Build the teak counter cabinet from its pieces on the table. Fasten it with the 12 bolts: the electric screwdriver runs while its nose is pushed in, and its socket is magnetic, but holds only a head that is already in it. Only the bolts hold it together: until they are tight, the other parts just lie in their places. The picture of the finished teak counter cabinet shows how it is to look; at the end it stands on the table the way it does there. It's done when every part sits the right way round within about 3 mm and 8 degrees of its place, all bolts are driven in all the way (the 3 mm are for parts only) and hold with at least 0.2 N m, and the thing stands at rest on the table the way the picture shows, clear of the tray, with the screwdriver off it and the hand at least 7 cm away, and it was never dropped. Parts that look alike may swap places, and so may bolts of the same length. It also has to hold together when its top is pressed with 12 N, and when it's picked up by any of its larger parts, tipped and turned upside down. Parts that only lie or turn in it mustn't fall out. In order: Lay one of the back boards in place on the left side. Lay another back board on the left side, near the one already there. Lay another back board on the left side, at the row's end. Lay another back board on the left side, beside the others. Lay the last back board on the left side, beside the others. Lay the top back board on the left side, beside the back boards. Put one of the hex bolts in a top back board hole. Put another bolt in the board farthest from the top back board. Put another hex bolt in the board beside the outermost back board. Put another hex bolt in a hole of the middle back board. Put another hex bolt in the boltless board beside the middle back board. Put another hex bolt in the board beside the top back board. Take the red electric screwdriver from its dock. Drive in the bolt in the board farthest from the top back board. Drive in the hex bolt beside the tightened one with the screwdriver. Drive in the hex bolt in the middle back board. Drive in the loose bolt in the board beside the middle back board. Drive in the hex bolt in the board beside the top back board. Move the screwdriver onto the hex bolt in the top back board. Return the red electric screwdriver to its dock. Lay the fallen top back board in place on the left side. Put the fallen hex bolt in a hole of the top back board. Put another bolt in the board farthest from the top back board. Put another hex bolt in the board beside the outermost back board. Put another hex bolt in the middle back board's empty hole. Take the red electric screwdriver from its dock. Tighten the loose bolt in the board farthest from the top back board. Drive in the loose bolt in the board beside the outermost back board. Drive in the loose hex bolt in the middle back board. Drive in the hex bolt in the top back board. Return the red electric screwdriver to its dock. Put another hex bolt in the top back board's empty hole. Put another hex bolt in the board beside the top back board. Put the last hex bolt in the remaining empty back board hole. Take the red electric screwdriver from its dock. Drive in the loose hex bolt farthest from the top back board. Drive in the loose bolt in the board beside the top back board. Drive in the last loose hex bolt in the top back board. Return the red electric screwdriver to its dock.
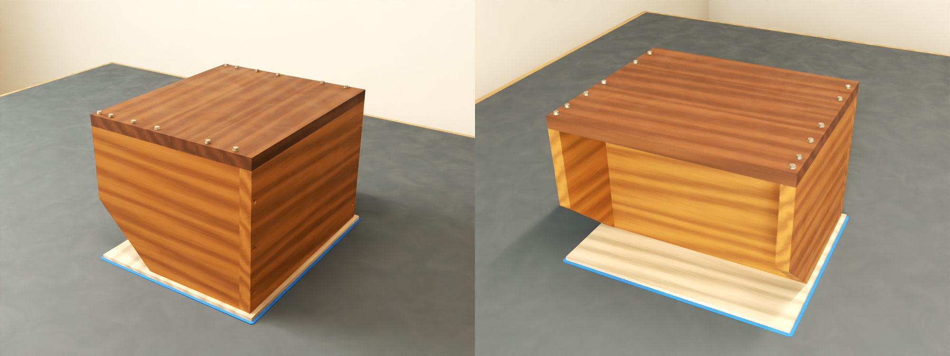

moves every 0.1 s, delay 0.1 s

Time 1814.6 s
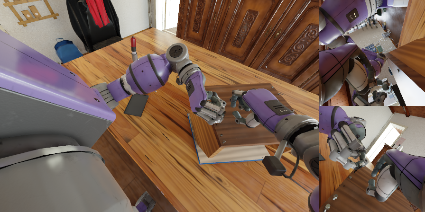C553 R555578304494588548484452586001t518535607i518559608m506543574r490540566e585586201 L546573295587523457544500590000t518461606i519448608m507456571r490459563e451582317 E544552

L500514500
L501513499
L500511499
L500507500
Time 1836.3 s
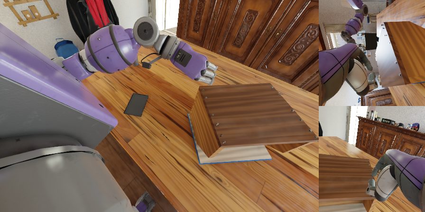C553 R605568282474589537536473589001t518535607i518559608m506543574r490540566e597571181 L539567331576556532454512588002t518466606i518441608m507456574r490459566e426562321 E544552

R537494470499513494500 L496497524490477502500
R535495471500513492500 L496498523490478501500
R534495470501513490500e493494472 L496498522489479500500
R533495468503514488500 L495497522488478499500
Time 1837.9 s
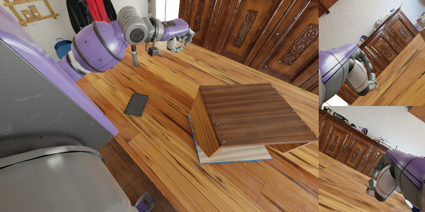C553 R642563250527585546560448561001t518535607i518559608m506543574r490540566e586567151 L523563368540584537425553461002t518466606i518441608m507456574r490459566e421564317 E544552

L485498510486487491500
L489499507490491494500
L494499504495495497500
hold
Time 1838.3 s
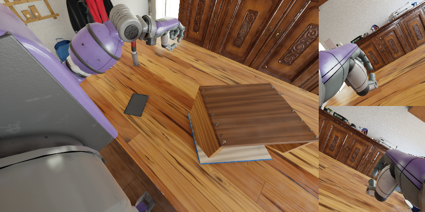C553 R642563250527585546560448561001t518535607i518559608m506543574r490540566e587567151 L518563372545585528439552440002t518466606i518441608m507456574r490459566e422568314 E544552

L499500500499499499500
L500500500500500500500
hold
hold
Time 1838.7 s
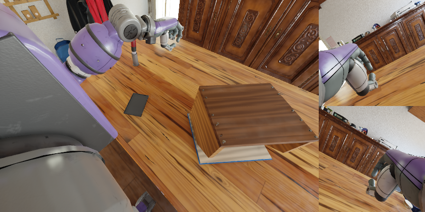C553 R642563250527585546560448561001t518535607i518559608m506543574r490540566e587567151 L517563372545585528440552439002t518466606i518441608m507456574r490459566e422569314 E544552

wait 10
Lt500502503i499497504m499500502
Lt500511511i499485514m499501516
Lt500525518i500469518m498484539
Lt500538514i505460511m498453546
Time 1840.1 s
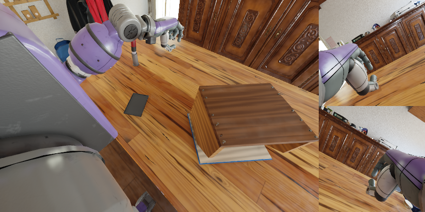C553 R642563250527585546560448561001t518535607i518559608m506543574r490540566e586567151 L517563372545585528440552439013t518472614i517431618m506458585r490459566e422569314 E544552

Lt500533506i505471502m501440532
Lt497522499i505486498
Li503496499m502478501
hold
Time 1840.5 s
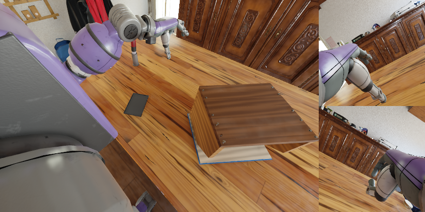C553 R642563250527585546560448561001t518535607i518559608m506543574r490540566e586567151 L517563372545585528440552439096t516510624i523395625m506398626r490459566e422569314 E544552

hold
Li500499500
B501501501
B503506505
B507512510
B510518515
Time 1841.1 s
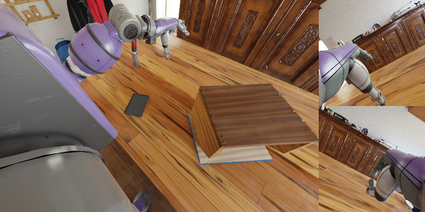C553 R642563250527585546560448561001t518535607i518559608m506543574r490540566e586567152 L517562372545585528440552439096t515512623i524395625m506394626r490459566e421569314 E544552

B513523520
B516527524
B518531527
B519534529
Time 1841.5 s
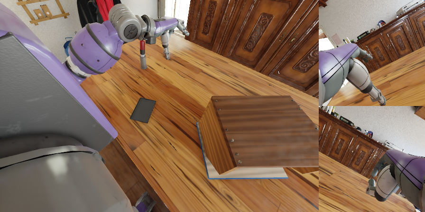C553 R642563250527585546560448561001t518535607i518559608m506543574r490540566e586567152 L517562372545585528440552439096t515512623i524396625m506394626r490459566e422569314 E544552

B519535530
B519535530
B519535530
B518533528
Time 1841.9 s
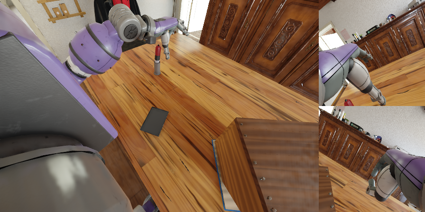C553 R642563250527585546560448561001t518535607i518559608m506543574r490540566e587567151 L517562372545585528440552439096t515512623i524396625m506394626r490459566e422569314 E544552

B516529525
B514525522
B512520518
B509516514
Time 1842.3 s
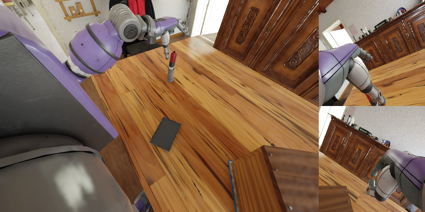C553 R642562250527585546560448561001t518535607i518559608m506543574r490540566e587567151 L517563372545585528440552439096t515512623i524396625m506394626r490459566e422569313 E544552

B506510509
hold
hold
hold
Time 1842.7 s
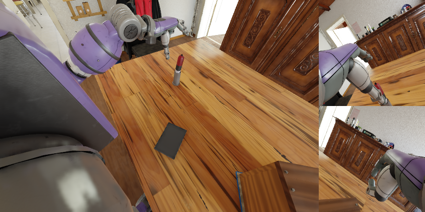C553 R642562249527585545560448561001t518535607i518559608m506543574r490540566e587567151 L517563372545585528440552439096t515512623i524396625m506394626r490459566e422569313 E545552

hold
hold
hold
hold
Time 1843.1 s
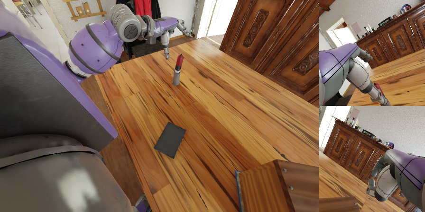C553 R642562250527585546560448561001t518535607i518559608m506543574r490540566e587567151 L517563372545585528440552439096t515512623i524396625m506394626r490459566e422569314 E544552

hold
hold
hold
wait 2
E497487
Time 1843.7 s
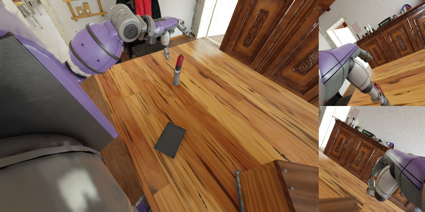C553 R642563250527585546560448561001t518535607i518559608m506543574r490540566e586567151 L517563372545585528440552439096t515512623i524396625m506394626r490459566e422569314 E544552

E490463
E484439
E482432
E486446
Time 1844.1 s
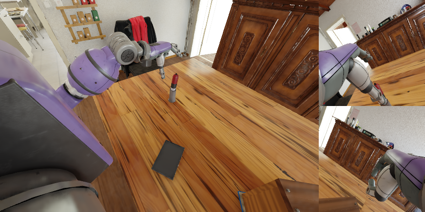C544 R641566254525585547557448564001t518535607i518559608m506543574r490540566e590570153 L511566371544585530443552437096t515512623i524396625m506394626r490459566e418572308 E542543

hold
hold
hold
hold
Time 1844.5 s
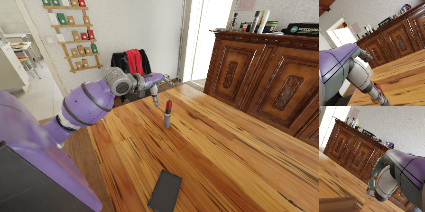C535 R640569258523585548555448566001t518535607i518559608m506543574r490540566e593573156 L506569370543585532445552434096t515512623i524396625m506394626r490459566e415576304 E540535

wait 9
Lt500495501i500501500m500501499
L496499504500499500500t500489502i500507501m500506500
L491497510500497499500t500484501i500511500m500511500
L483493519501493498500t500487500m500512500
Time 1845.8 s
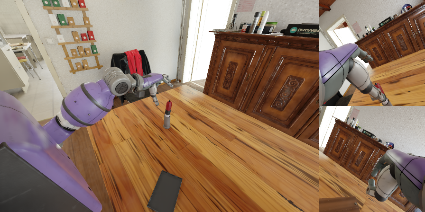C535 R640569258523585548555448566001t518535607i518559608m506543574r490540566e593573156 L504569372542585532446552434089t515505625i523403627m506398625r490459566e415575304 E540535

L475491528501490498500t500490500i500504498m500512500
L470489534501488498500i500506499m500512500
L467487536502487497500t500496500i500501500m500502500
L467489535501487497500t500496500i500501500r500500499
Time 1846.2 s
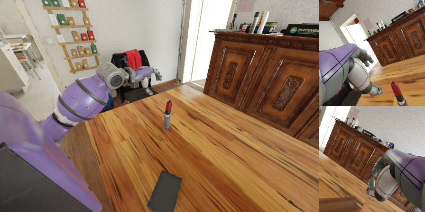C535 R640569258523585548555448566001t518535607i518559608m506543574r490540566e593573156 L493565384540583540459555427065t515492625i523411625m506414625r490459566e414574304 E540535

L466492535500487497500t500496500
L465500533498487496500m500499500r500500498
L463510531495487495500
L465518528492488494500
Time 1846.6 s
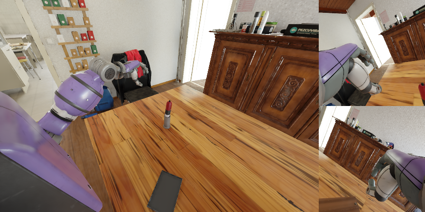C535 R640569258523585548555448566001t518535607i518559608m506543574r490540566e593573156 L477563400537581545477555420063t515488625i523411625m506410625r490459564e415573306 E540535

L467523525490489494500
L477529519488492493500
L489534514487496493500
L500538508486499493500
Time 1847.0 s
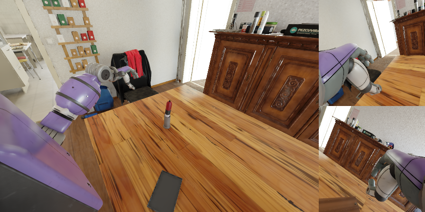C535 R640569258523585548555448566001t518535607i518559608m506543574r490540566e593574156 L466574409540584536494542409063t515488625i523411625m506410625r490459564e416574307 E540535

L508544504484501491500
L518542500485503491500
L526534495487506492500
L533529491488508492500
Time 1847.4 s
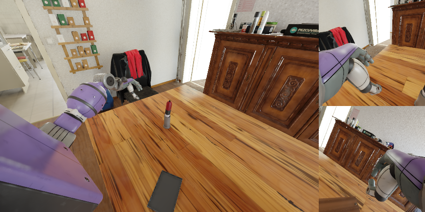C535 R640569258523585548555448566001t518535607i518559608m506543574r490540566e593573156 L471592410551584515494521402063t515488625i523411625m506410625r490459564e422576309 E540535

L539527488489510492500
L541525487490510493500
L540524487490510493500
L533519489492508494500i500501500
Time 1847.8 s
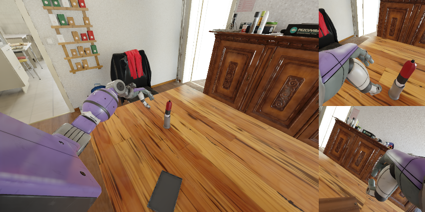C535 R640569258523585548555448566001t518535607i518559608m506543574r490540566e593573156 L489604404561579493481506402062t515488625i523411625m506410625r490459564e431579312 E540535

L522512493495505496500
L512507496497503497500
L504502499499501499500t500499500m500501500
hold
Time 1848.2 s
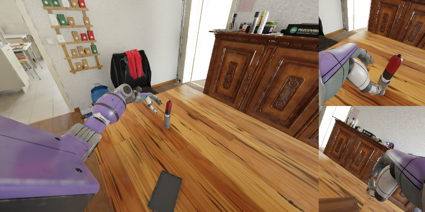C535 R640569258523585548555448566001t518535607i518559608m506543574r490540566e593573156 L498608400565574483474500403062t515488625i523411625m506410625r490459564e439581314 E540535

L499500500
hold
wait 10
L501500500t500495499i500503500m500503500
L505502500t501483497i500509500m500508499r500500498
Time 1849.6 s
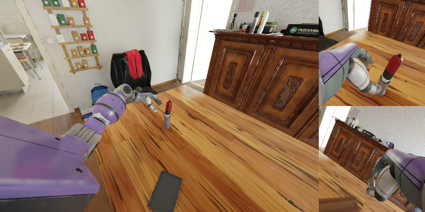C535 R640569258523585548555448566001t518535607i518559608m506543574r490540566e593573156 L497608400565574483474500403061t515487625i523411625m506411625r490459564e439581314 E540535

L511504500t502471494i499515500m500515498r500500497
L518506500t499507501i500503500m500503500r500501500
L523507499t499517502r500500504
L524507498r500500504
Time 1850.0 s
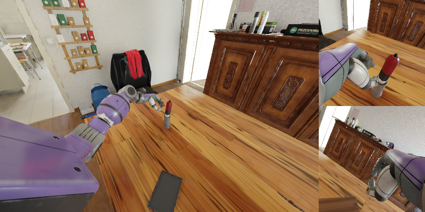C535 R640569258523585548555448566001t518535607i518559608m506543574r490540566e593573156 L503610400565574483474500403038t516474623i523421625m506421625r490460563e442582314 E540535

L524506496
L522503495
L521502495
L516502496
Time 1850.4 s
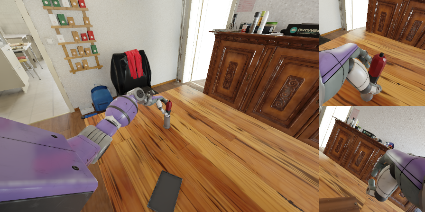C535 R640569258523585548555448566001t518535607i518559608m506543574r490540566e593573156 L513613399565574483474500403055t515488624i523418625m506418625r490460566e447584314 E540535

L512501497
L507501498
L504500499
hold
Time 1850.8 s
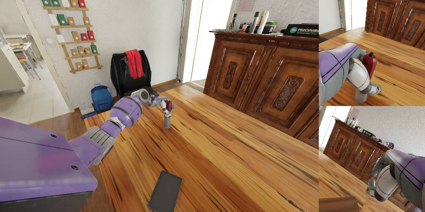C535 R640569258523585548555448566001t518535607i518559608m506543574r490540566e593573156 L518613397565574483474500403055t515488624i523418625m506418625r490460566e450585314 E540535

hold
L500500500
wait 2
Lt500496500i500503500m500503500
Lt500494500i500505500m500505500
Lt500494500
Lt500496500i500505500m500505500
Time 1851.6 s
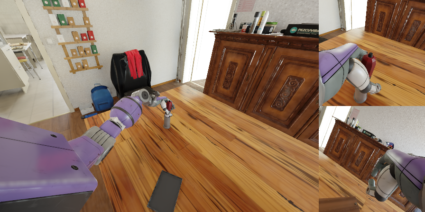C535 R640569258523585548555448566001t518535607i518559608m506543574r490540566e593573156 L518613397565574483474500403048t515484624i523422625m506421625r490460566e450585314 E540535

Lt500496500i500505500m500505500
Li500505500m500505500
Lt500497500i500505500m500505500
Lt500497500i500505500m500505500
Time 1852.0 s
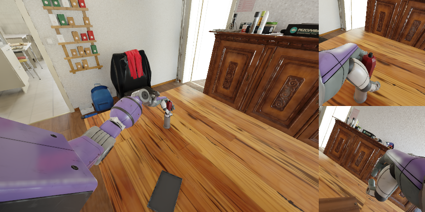C535 R640569258523585548555448566001t518535607i518559608m506543574r490540566e593573156 L518613397565574483474500403038t515480624i523428625m506427625r490460566e450585314 E540535

Lt500496500i500505500m500505500
Lt500496500i500505500m500505500
Lt500496500i500505500m500505500
Lt500496500i500505500m500505500
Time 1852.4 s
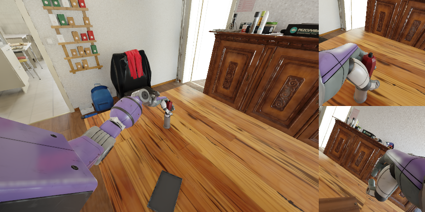C535 R640569258523585548555448566001t518535607i518559608m506543574r490540566e593573156 L518613397565574483474500403027t515476624i523434625m506433625r490460566e450585314 E540535

Lt500496500i500505500m500505500
Lt500496500i500505500m500505500
Lt500496500i500505500m500505500
Lt499496500i500505500m500505500
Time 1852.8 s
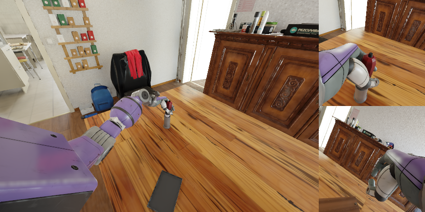C535 R640569258523585548555448566001t518535607i518559608m506543574r490540566e593573156 L518613397565574483474500403017t516471624i523440626m506440625r490460566e450585314 E540535

Lt499496500i500505500m500505500
Lt500495500i500506500m500505500
Lt500495500i500506500m500505500
Lt500495500m500505500
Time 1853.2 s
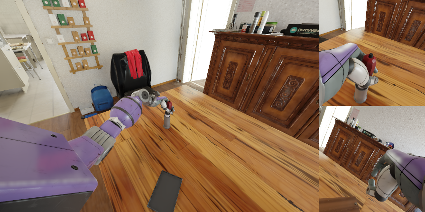C535 R640569258523585548555448566001t518535607i518559608m506543574r490540566e593573156 L518613397565574483474500403006t515466624i524446626m506445626r490460566e450585314 E540535

Lt501493498i499505498m500503498
Lt503477491i497512494m499508494r500500498
Lt505465483i495517491m499514491r500500497
Lt505466482i496516492m498516490r500500497
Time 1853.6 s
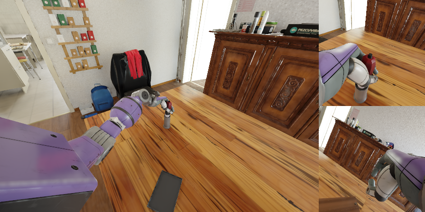C535 R640569258523585548555448566001t518535607i518559608m506543574r490540566e593573156 L518613397565574483474500403000t516462623i523451624m506448625r490459565e450585314 E540535

Lt504470485i495512494m500516490r500500497
Lt503472486i495510495m502517489r500500497
Li495512494m499514491r500500497
Li494510495r500499497
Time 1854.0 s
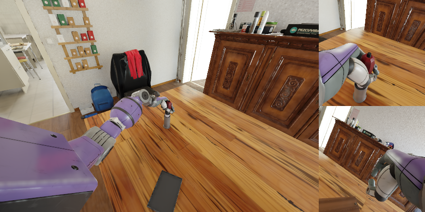C535 R640569258523585548555448566001t518535607i518559608m506543574r490540566e593573156 L519613397565574483474500403000t515459622i526454623m506449624r490459561e450585314 E540535

Lr500499497
hold
Lt505473486r500499498
L498498502r500499498
L498496501i494510495m499515491
L498491501
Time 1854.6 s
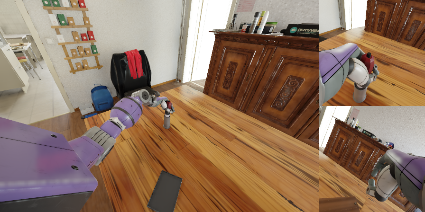C535 R640569258523585548555448566001t518535607i518559608m506543574r490540566e592573156 L519613397565574482475499403000t515459621i525454623m506449624r490457556e450585314 E540535

L499485501
L499478501i494511495m498514491
L499473501
L500470501t505474487i494513494
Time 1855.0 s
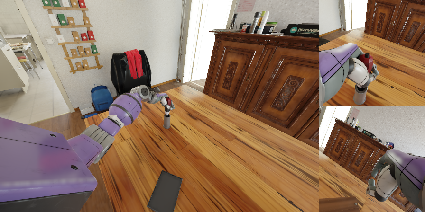C535 R640569258523585548555448566001t518535607i518559608m506543574r490540566e593573155 L518606397565574483475500403000t515457621i523452624m507451623r490457556e449584315 E540535

L500469501i497516492m498513492
L500469500
L500468500t505473487
L499472500
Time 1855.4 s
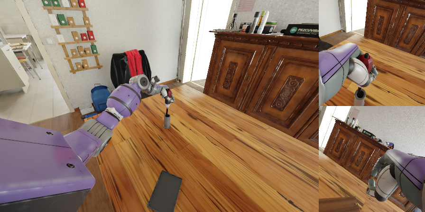C535 R640569258523585548555448566001t518535607i518559608m506543574r490540566e593573156 L518593397565574483475500403000t514458621i522452624m506451623r490456555e448580318 E540535

L499479500
L500489500i497515492m499514491
hold
L500499500
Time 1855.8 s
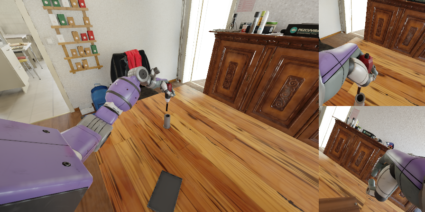C535 R640569258523585548555448566001t518535607i518559608m506543574r490540566e593573156 L518585398565574483475500403000t514458621i522453624m506451623r490456555e448576320 E540535

Li496514493
hold
hold
hold
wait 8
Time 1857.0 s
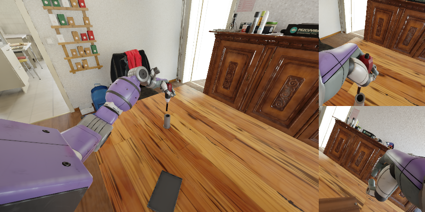C535 R640569258523585548555448566001t518535607i518559608m506543574r490540566e593573156 L518586397565574483474500403000t514457621i523453624m506451623r490456555e448576320 E540535

Li495515492
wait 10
Lt506474487
hold
L501498498
L504497493500501500500
L509494486500502500500
L516490477500504500500
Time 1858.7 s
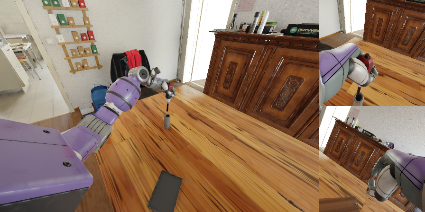C535 R640569258523585548555448566001t518535607i518559608m506543574r490540566e593573155 L520585395565574482473500404000t514458621i522453624m506451623r490456555e448577319 E540535

L520488470500506500500
L522487466499506500500
L523486465499506500500
L522486466499506500500
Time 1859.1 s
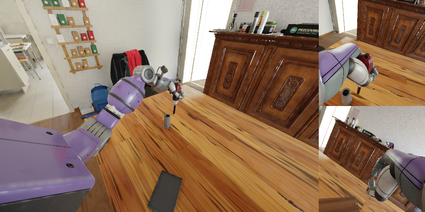C535 R640569258523585548555448566001t518535607i518559608m506543574r490540566e593573156 L528580382564574477466500406000t514458621i522453624m506451623r490456555e448579318 E540535

L522487465499506500500
L523487466499506500500
L524487466499507500500
L523485465499507500500
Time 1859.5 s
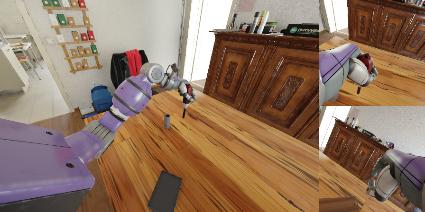C535 R640569258523585548555448566001t518535607i518559608m506543574r490540566e593573156 L539574366561573470458499409000t514458621i522453624m506451623r490456555e450581317 E540535

L523486465499506499500
L522486466499506499500
L522486466499506500500
L522486467500506500500
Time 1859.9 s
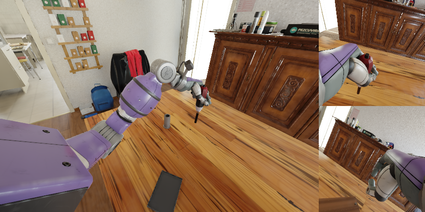C535 R640569258523585548555448566001t518535607i518559608m506543574r490540566e593573156 L548568351559572464450498414000t514458621i522453624m506451623r490456555e456581317 E540535

L521487468500506500500
L522487466499506500500
L523487465499506500500
L523487465499506500500
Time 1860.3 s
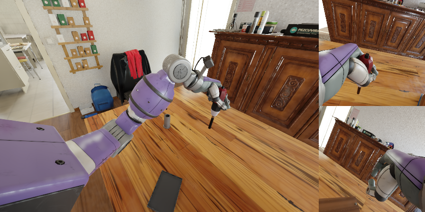C535 R640569258523585548555448566001t518535607i518559608m506543574r490540566e593573156 L558563336556572458442497418000t514458621i522453624m506451623r490456555e464580318 E540535

L523486466499506500500
L523486466500506500500
L523486466500506499500
L523486466499506499500
